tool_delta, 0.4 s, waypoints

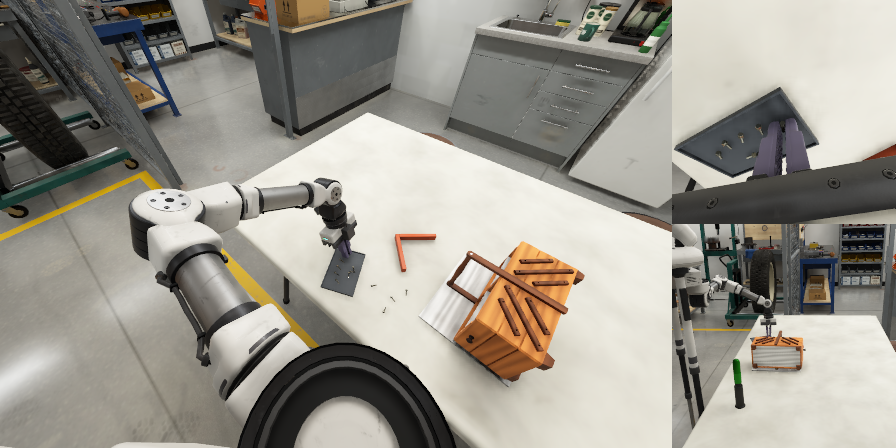R 32 651 448, 25 95 -18, 59 0 81, 6. Base. Head 5 49. Camera 669, 0 76 65, 100 0 0

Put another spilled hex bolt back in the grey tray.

R501500501500500499506 B500500500
